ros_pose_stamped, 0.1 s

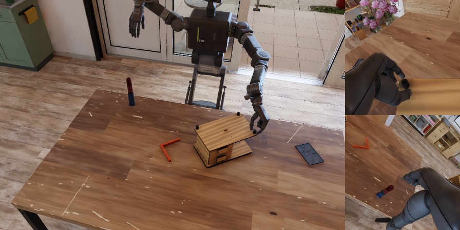R 369 -387 1246, 0 0 -100, 100 0 0, 96, tips 15 -12 123, 21 106 124, 4 106 125, -13 107 122, -28 104 102. L 754 394 946, 36 -21 -91, -50 -86 0, 15, tips 15 -26 124, 15 -68 125, 6 -44 74, -10 -40 66, -21 -39 59. Base. Camera 1896 239 2065, -70 -19 -69, -26 97 -1
right_pose: {position: {x: 0.3686, y: -0.3873, z: 1.2456}, orientation: {x: -0.707, y: -0.707, z: -0.001, w: 0.001}}
right_gripper: {position: 0.0960}
right_thumb: {thumb_x: 0.0149, thumb_y: -0.0120, thumb_z: 0.1231}
right_index: {index_x: 0.0211, index_y: 0.1057, index_z: 0.1242}
right_middle: {middle_x: 0.0039, middle_y: 0.1062, middle_z: 0.1253}
right_ring: {ring_x: -0.0126, ring_y: 0.1067, ring_z: 0.1216}
right_little: {little_x: -0.0282, little_y: 0.1044, little_z: 0.1022}
left_pose: {position: {x: 0.7539, y: 0.3941, z: 0.9465}, orientation: {x: 0.943, y: -0.255, z: 0.206, w: 0.057}}
left_gripper: {position: 0.0153}
left_thumb: {thumb_x: 0.0148, thumb_y: -0.0256, thumb_z: 0.1242}
left_index: {index_x: 0.0148, index_y: -0.0681, index_z: 0.1255}
left_middle: {middle_x: 0.0060, middle_y: -0.0437, middle_z: 0.0739}
left_ring: {ring_x: -0.0100, ring_y: -0.0402, ring_z: 0.0660}
left_little: {little_x: -0.0211, little_y: -0.0391, little_z: 0.0594}
base: {forward: 0.0000, left: 0.0000, turn_left: 0.000}

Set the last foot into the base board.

right_thumb: {thumb_x: 0.0149, thumb_y: -0.0119, thumb_z: 0.1231}
left_pose: {position: {x: 0.7510, y: 0.3953, z: 0.9532}, orientation: {x: 0.943, y: -0.255, z: 0.206, w: 0.057}}
left_gripper: {position: 0.0154}
left_thumb: {thumb_x: 0.0152, thumb_y: -0.0260, thumb_z: 0.1242}
left_index: {index_x: 0.0146, index_y: -0.0681, index_z: 0.1255}
left_middle: {middle_x: 0.0059, middle_y: -0.0438, middle_z: 0.0741}
left_ring: {ring_x: -0.0100, ring_y: -0.0402, ring_z: 0.0661}
left_little: {little_x: -0.0210, little_y: -0.0396, little_z: 0.0591}
base: {forward: 0.0001, left: 0.0000, turn_left: 0.000}
